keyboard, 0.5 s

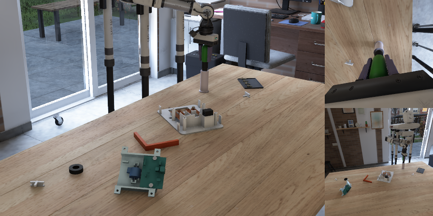R 202 613 2148, 0 100 0, -79 0 61, 35. Base. Camera 779, 0 37 93, 100 0 0

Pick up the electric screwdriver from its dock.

> r63 x10
